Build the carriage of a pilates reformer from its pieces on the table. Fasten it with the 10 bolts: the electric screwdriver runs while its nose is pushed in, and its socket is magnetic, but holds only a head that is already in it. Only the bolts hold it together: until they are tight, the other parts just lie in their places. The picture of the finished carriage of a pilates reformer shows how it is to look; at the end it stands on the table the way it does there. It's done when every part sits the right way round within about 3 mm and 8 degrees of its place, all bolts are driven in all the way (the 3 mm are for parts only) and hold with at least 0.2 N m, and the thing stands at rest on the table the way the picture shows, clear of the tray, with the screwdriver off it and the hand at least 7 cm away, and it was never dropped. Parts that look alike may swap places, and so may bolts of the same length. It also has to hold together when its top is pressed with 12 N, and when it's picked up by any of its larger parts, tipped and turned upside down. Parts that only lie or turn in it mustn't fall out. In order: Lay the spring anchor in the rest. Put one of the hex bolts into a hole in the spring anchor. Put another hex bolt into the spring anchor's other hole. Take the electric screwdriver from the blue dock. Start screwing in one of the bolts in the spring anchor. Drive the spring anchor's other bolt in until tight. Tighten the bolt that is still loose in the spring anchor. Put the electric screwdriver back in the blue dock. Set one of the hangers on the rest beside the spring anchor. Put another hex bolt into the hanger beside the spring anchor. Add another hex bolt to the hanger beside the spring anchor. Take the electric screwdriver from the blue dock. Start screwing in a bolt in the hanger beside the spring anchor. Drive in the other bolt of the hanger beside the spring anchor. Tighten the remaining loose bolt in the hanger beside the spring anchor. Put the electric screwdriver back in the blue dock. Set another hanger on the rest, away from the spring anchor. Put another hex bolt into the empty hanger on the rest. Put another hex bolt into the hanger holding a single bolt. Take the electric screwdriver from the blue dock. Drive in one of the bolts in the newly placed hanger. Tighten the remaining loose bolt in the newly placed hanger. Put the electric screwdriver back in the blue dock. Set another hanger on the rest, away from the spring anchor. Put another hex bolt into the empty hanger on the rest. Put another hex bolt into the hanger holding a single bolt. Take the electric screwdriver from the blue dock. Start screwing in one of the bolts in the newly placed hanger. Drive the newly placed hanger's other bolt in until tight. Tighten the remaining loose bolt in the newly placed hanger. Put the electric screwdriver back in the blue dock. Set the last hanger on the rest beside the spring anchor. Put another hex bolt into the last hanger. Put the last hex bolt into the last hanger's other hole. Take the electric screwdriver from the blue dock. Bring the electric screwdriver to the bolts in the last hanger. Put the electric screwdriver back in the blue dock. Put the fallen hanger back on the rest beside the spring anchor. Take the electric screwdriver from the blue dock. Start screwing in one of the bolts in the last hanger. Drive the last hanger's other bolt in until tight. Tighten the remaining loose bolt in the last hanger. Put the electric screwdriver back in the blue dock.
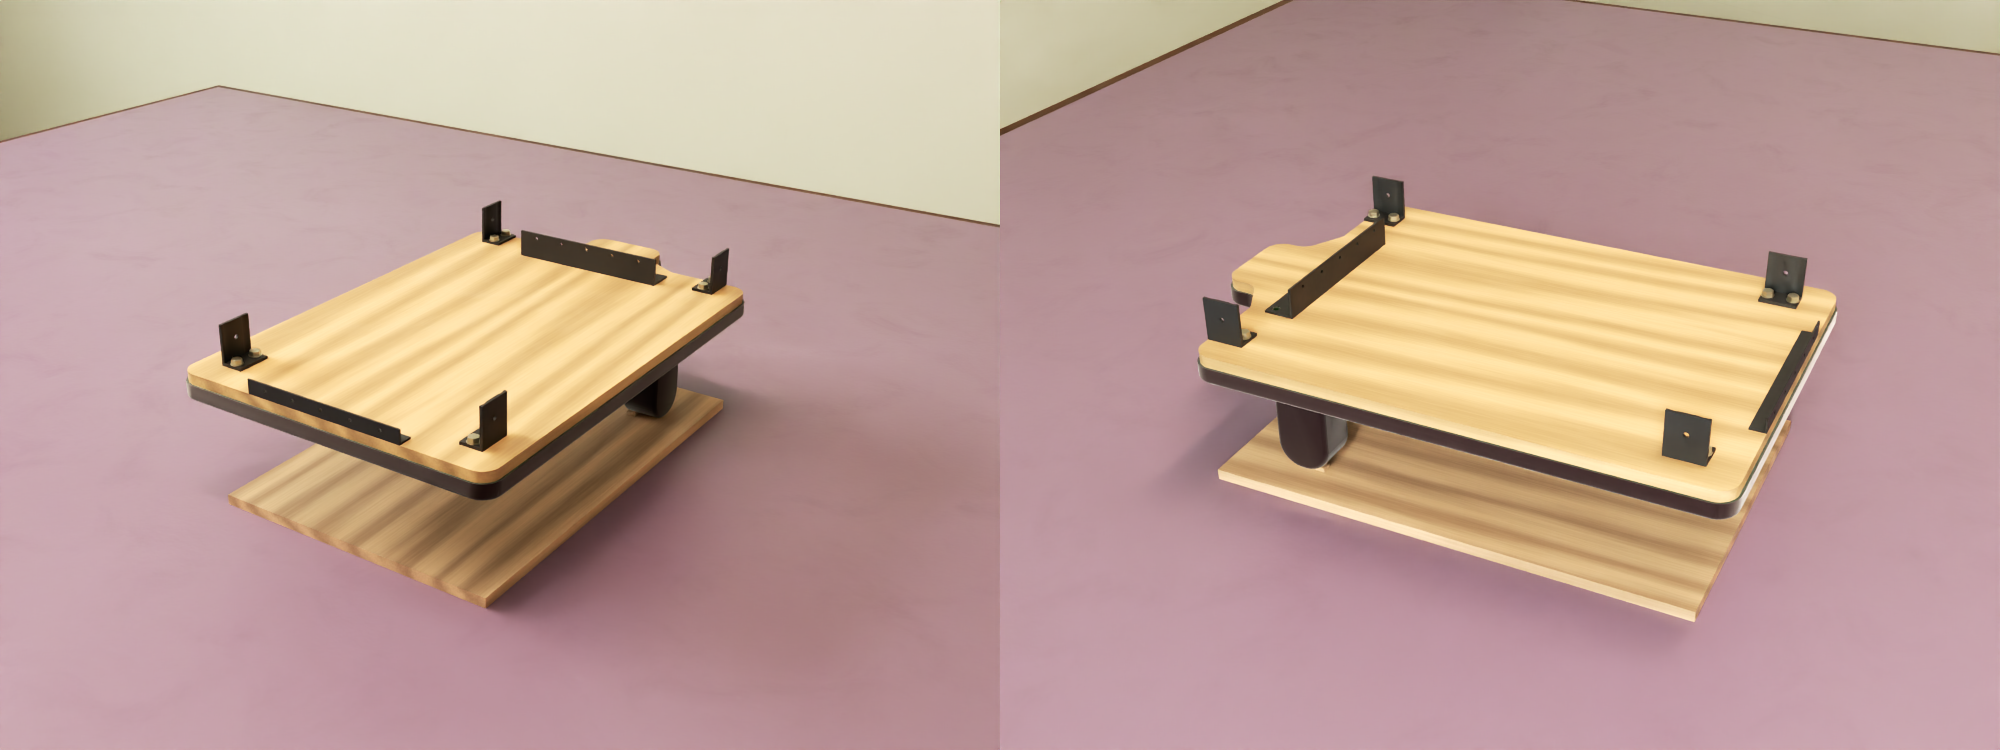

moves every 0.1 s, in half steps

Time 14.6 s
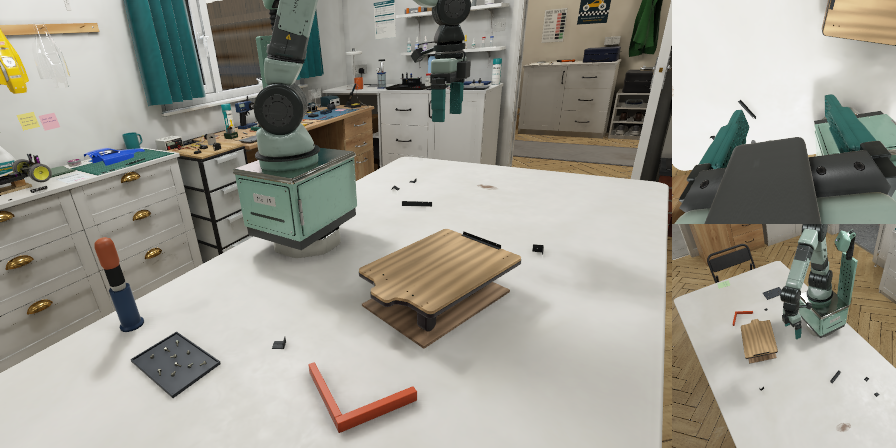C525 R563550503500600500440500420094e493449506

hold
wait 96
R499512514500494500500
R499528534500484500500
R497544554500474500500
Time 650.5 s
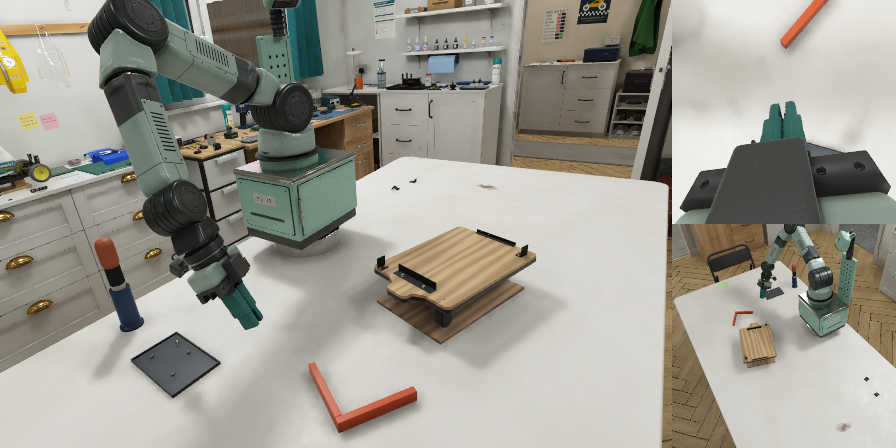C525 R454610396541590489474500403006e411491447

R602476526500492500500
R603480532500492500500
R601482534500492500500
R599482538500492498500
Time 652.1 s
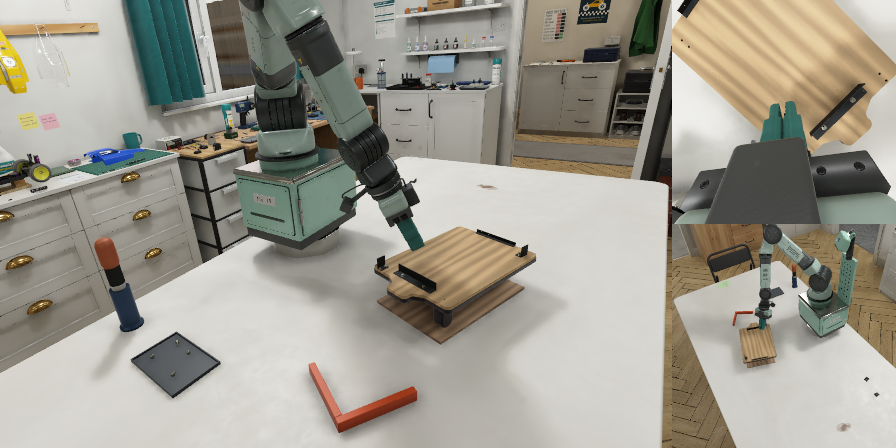C525 R534600439542591499497500400006e472473440

R571502573500492500500
R573506577500492500500e582506520
R567512577500494498500
R557516572500494498500
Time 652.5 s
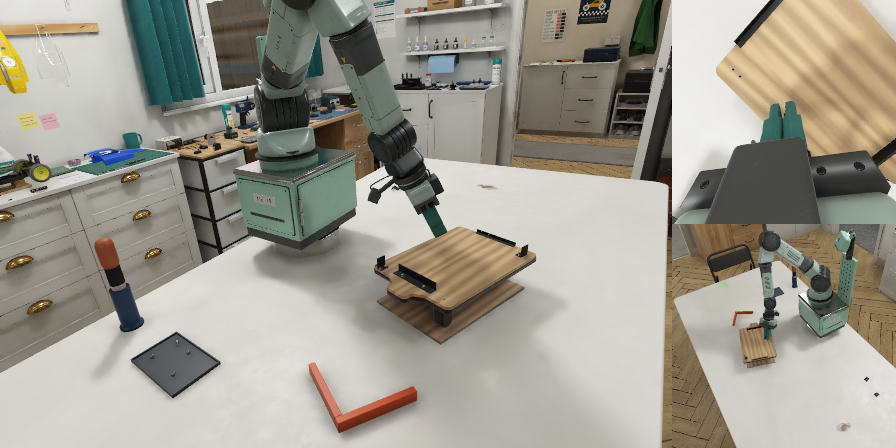C525 R549602454543590501502500400006e490474444

R543518554
R531520537500498500500
R514518517502498500500
R505508507
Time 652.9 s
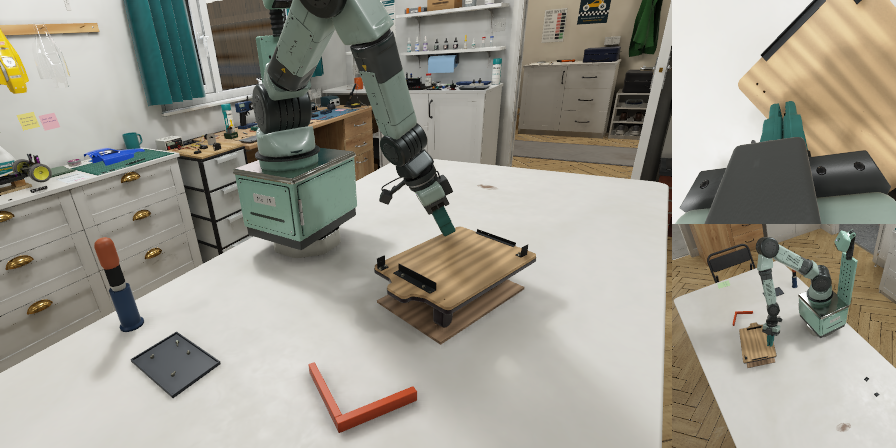C525 R555605461543590502504500400006e499478445

hold
hold
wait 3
R500506500
R500512500498500500500
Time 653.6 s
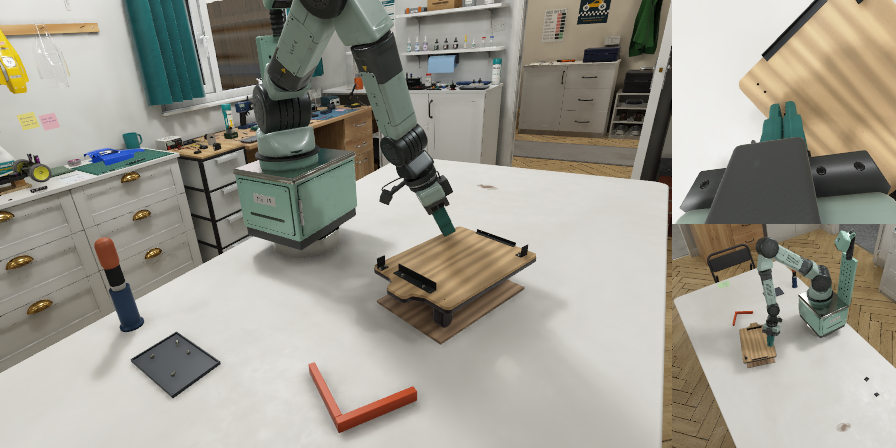C525 R555606461543590502504501400006e500479445

R500512500
R500508500
hold
R500502500500500502514
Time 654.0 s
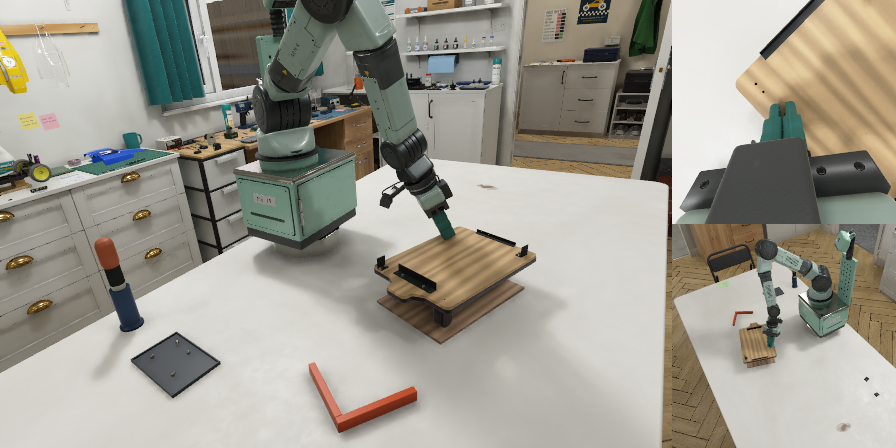C525 R555608461543590502504500400006e501480444

R500500500500500502507
R500500500500500500500
hold
R500500500
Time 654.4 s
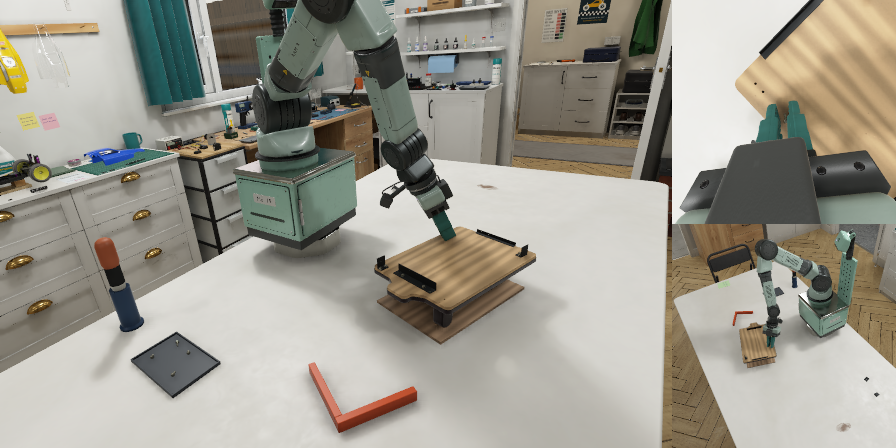C525 R555608461543591501504500400013e501480444

hold
hold
hold
hold
Re516490522
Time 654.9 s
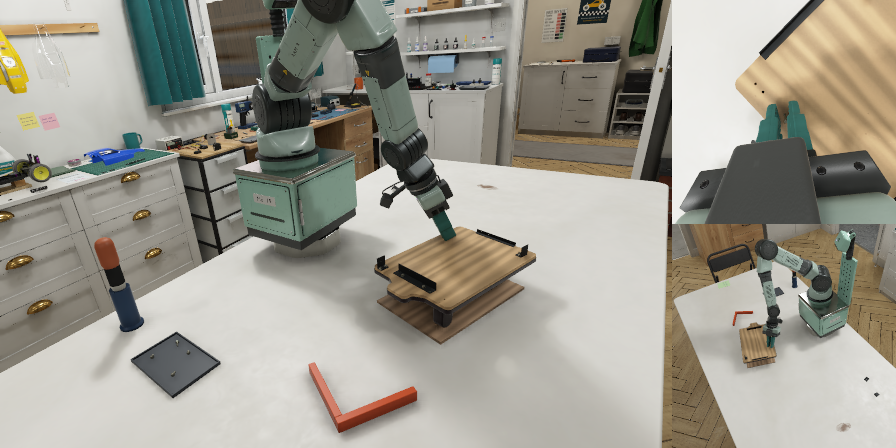C525 R555608461543590502504500400013e501480444

hold
hold
hold
hold
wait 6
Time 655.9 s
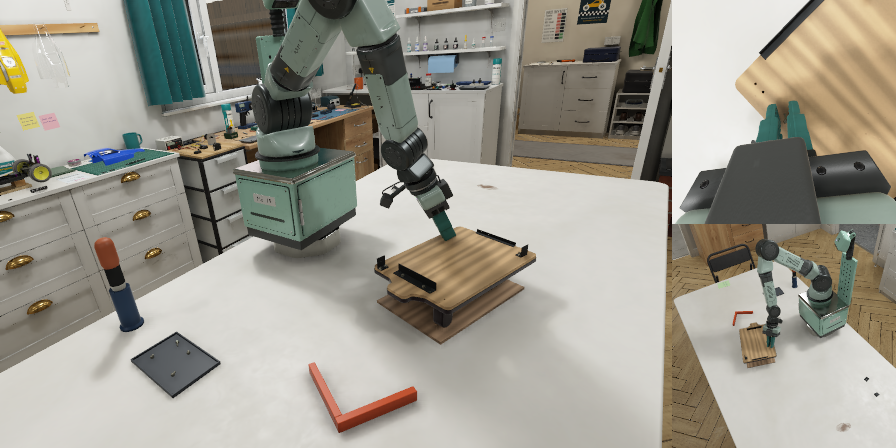C525 R555608461543590502504500400013e503479447

R500496500500500496500
R498490500501500488500
R498488500502500478500
R500490500501500470500
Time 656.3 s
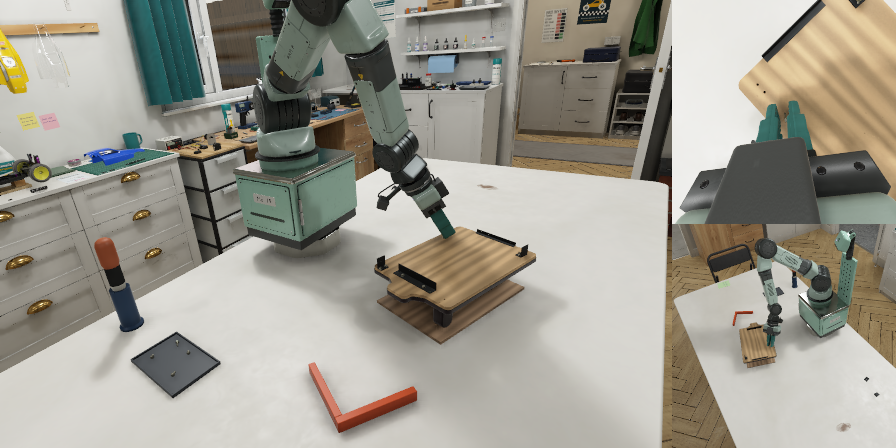C525 R555606461552585502504500400013e498481442

R500492500501502464500
R498494500503502464500
R498494500503500464500
R498496500501500464500
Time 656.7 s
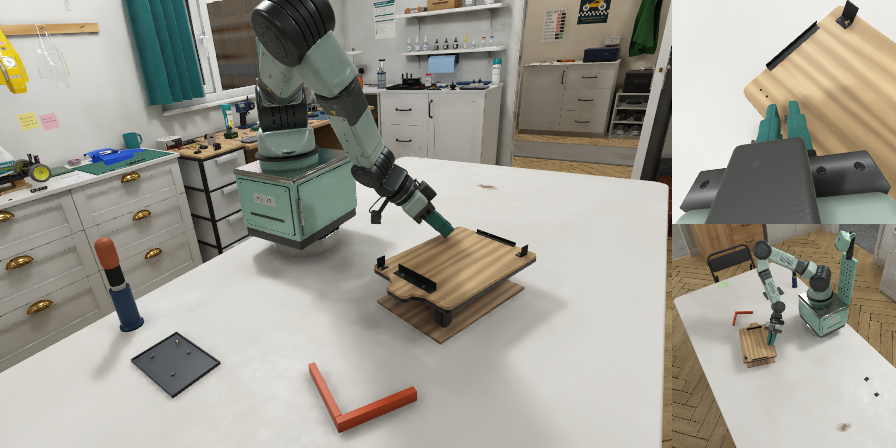C525 R554605461572569502504500400013e483494427

R498496500502502462500
R498496500502502462500
R496498500501500464500
R496500500501500464500
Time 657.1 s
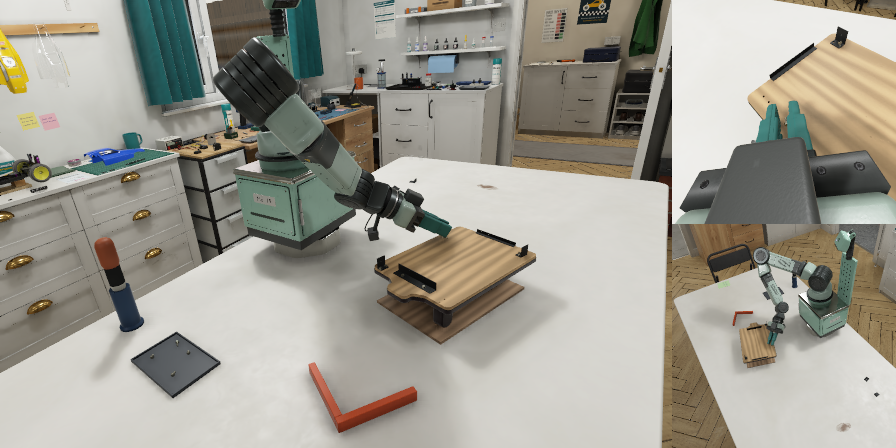C525 R554604461588548502503499400013e467514418

R496500500503502464500
R496500500503502468500
R496500500500500474500e444578499
R498500500500500480500
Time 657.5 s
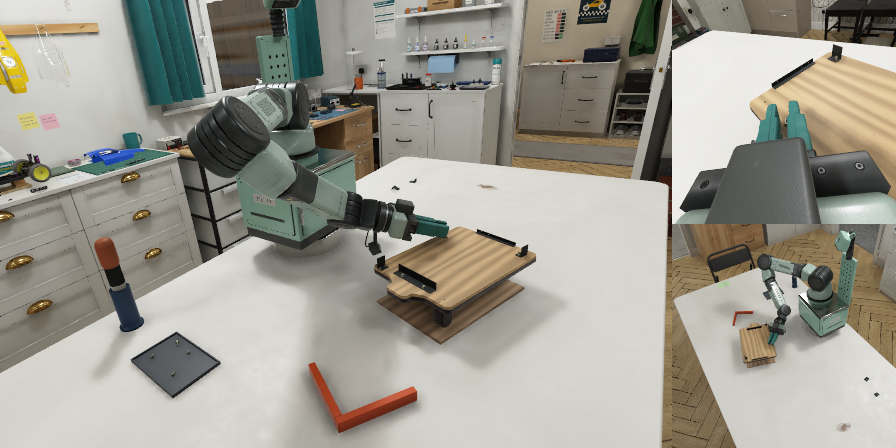C525 R553604461596529502502500400013e453534416

R498500500501500488500
hold
R500502500500500498500
hold
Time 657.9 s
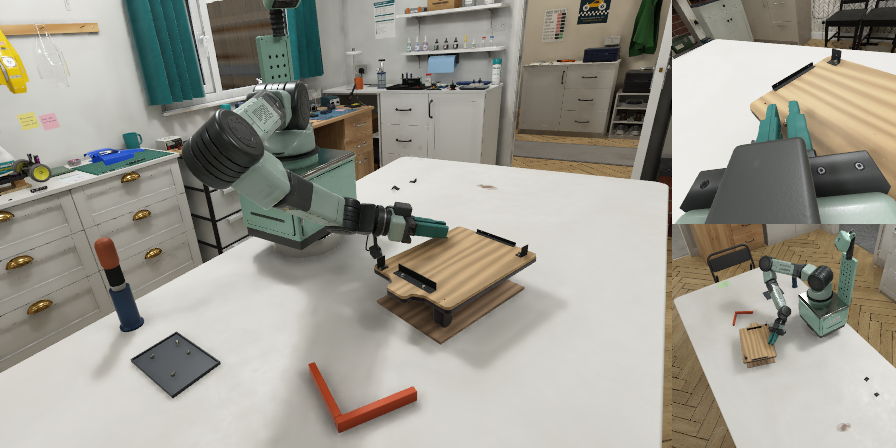C525 R553604461597524502502500400013e450539416

hold
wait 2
R500502500
R502506502
R502508502
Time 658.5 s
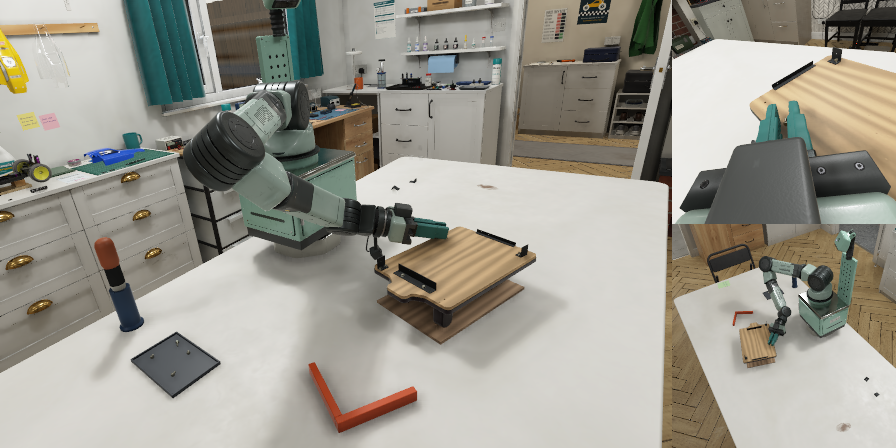C525 R553605461597523502502500400013e450539416

R500508500
hold
R500502500500500500487
hold
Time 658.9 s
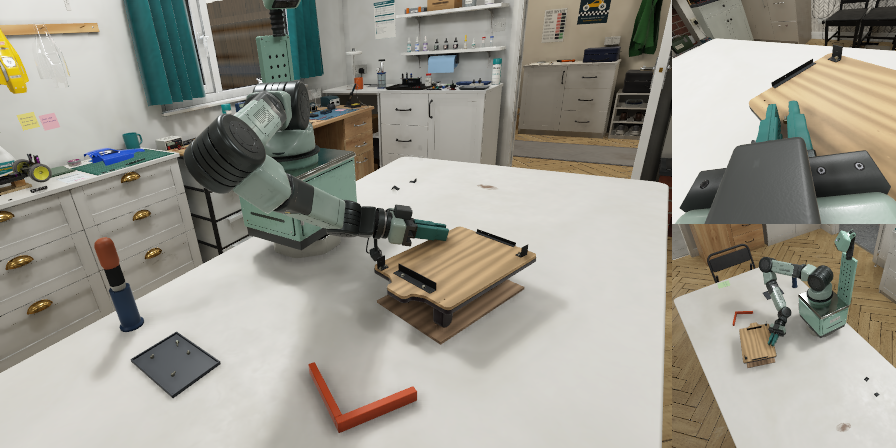C525 R553606461597523502502500400009e450540416

hold
hold
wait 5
Re535476495
hold
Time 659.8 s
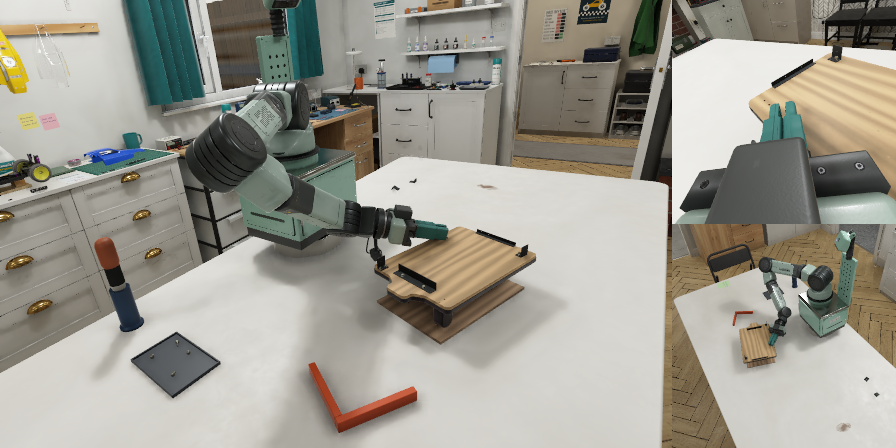C525 R553606461597523502502500400006e453539416

hold
hold
hold
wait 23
R502496500500498502500
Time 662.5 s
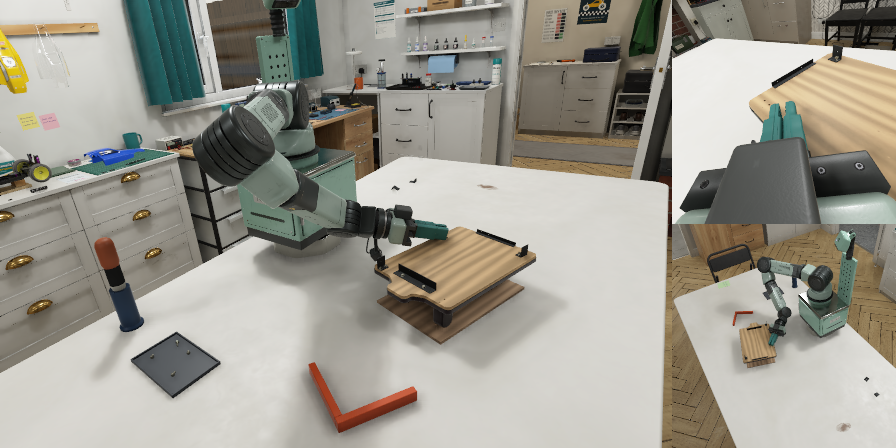C525 R553606461597523502502500400006e455537416

R506490497499492510500
R513486493498486518500
R517486492498482526500
R519488490495480530500
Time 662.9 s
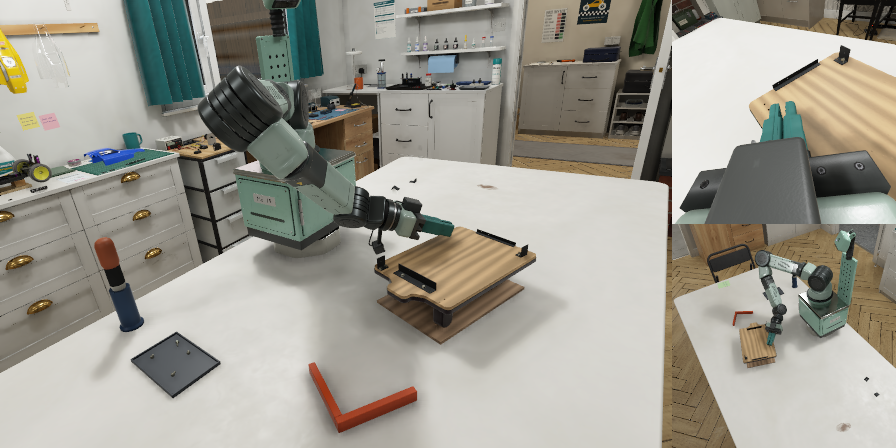C525 R556603459592537511512500401006e460524416

R519492492495478530500
R519494492493478529500
R519494492493478529500
R519496492491478529500
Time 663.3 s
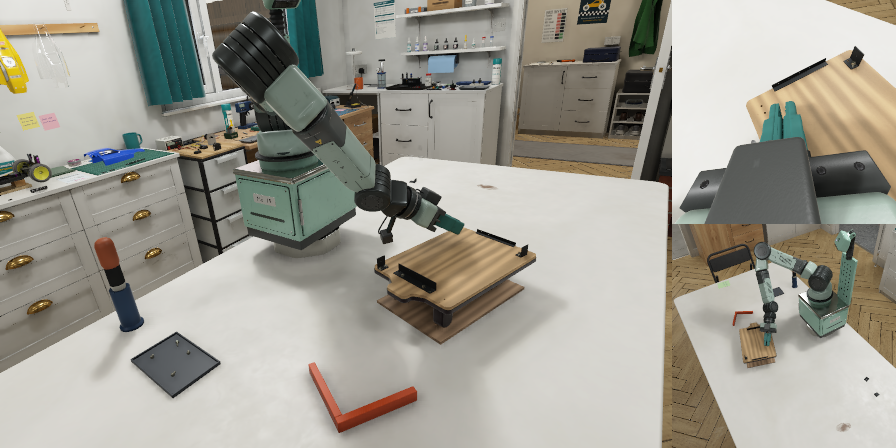C525 R560602458579556523528500404006e468506420

R519498492489478529500
R519498492489478529500
R519498494487478527500
R519498494487478527500
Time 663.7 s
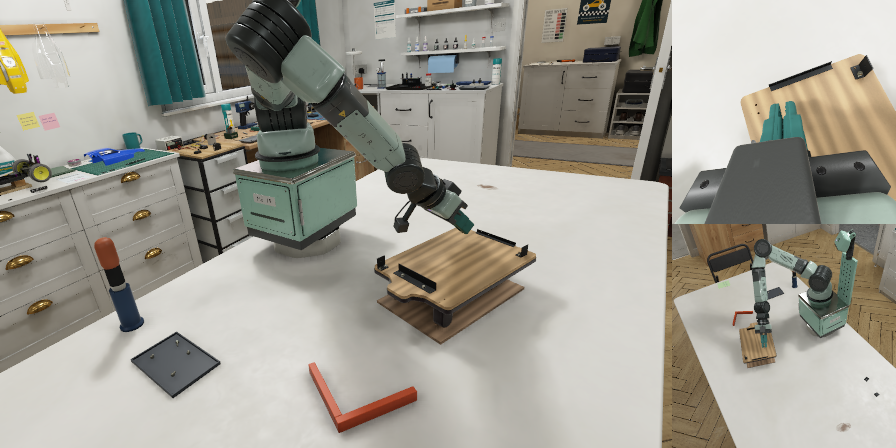C525 R564601456562573529543499410006e473499423

R517498492485478527500
R517498492483478527500
R515500491484478525500
R517500492484478525500
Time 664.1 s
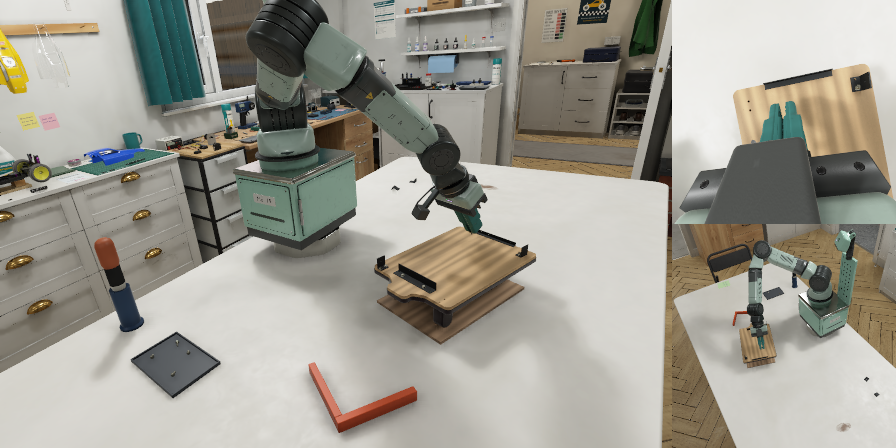C525 R567601454541586529557500418006e481498425

R515500491482478524500
R517500492480478524500
R517502492480478522500
R517502492478478522500
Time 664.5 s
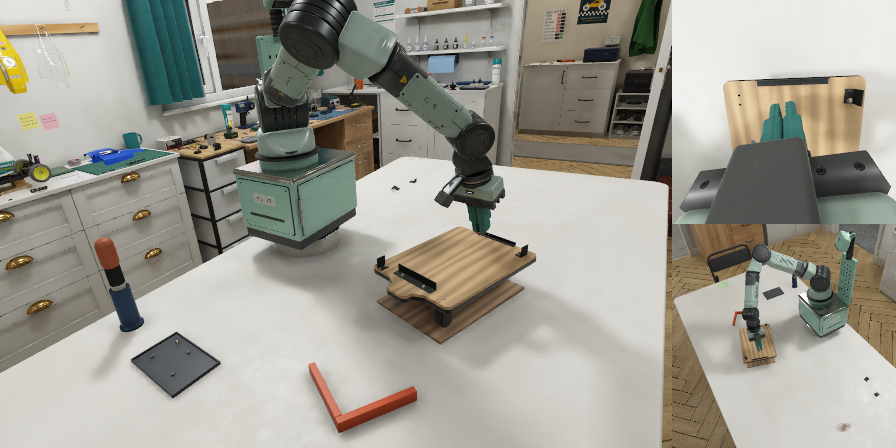C525 R571601452522595521570500429006e492496429

R515502491478478520500
R515502491476478520500
R515502491476478518500
R517502492476478516500
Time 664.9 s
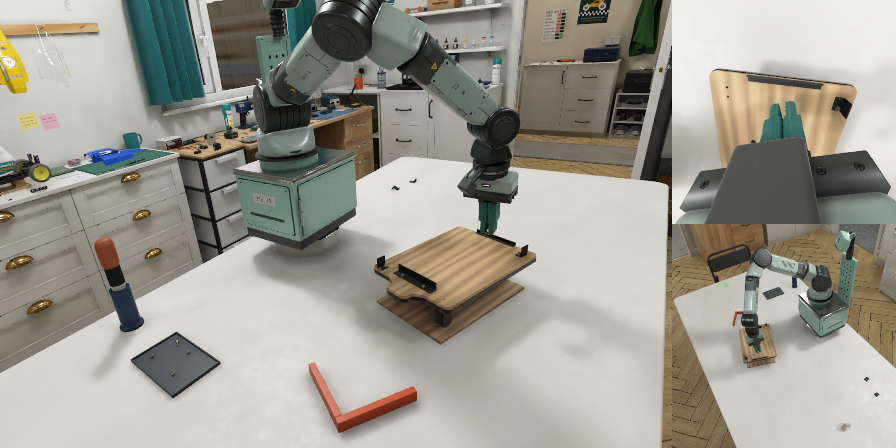C525 R574602451506600507581500441006e505494436

R517500490481474512500
R519500488487468507500
R522500484496464504500
R524500484500464502500
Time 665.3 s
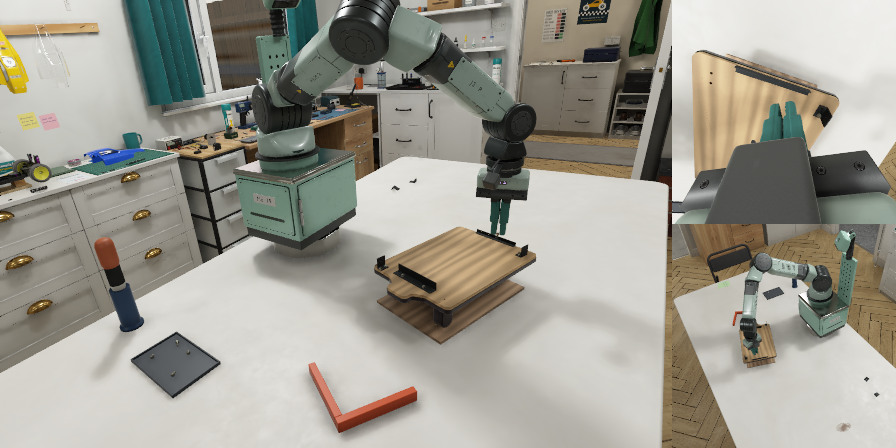C525 R577602448500600500591500458006e511496439

R524500484500464500500
R524500484498464498500e503526488
R522502484500462498500
R522502484500464500500
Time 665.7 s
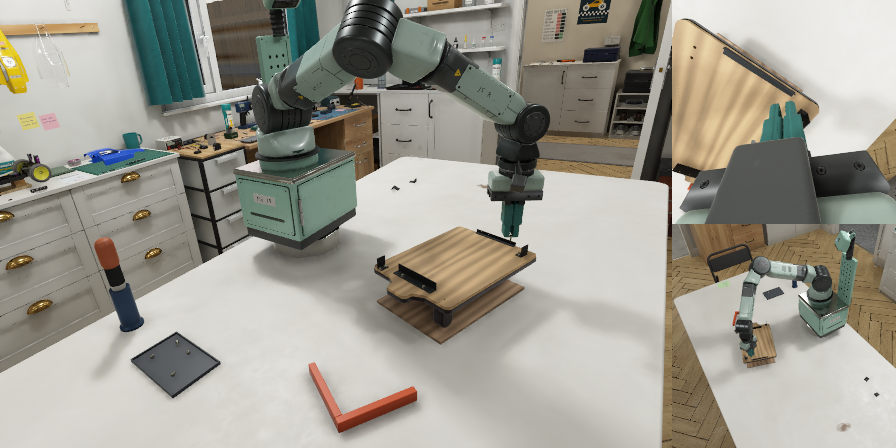C525 R583602444500600500599500487006e512502437

R522504484500466500500
R519504486500472500500
R513506489500480500500
R509506493500486500500
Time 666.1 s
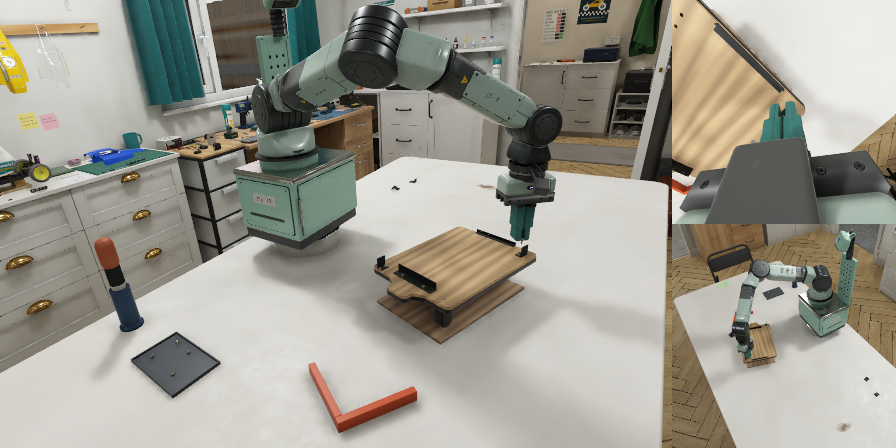C525 R586603442500600500600500506006e514506436

R504506496
hold
hold
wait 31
R500506498
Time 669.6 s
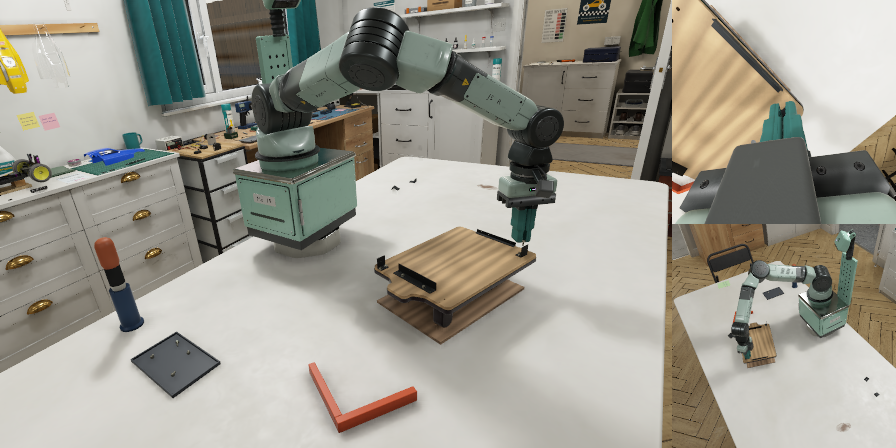C525 R587603441500600500600500507006e514507436

R500512498
R500514498
R500514498
R500512498
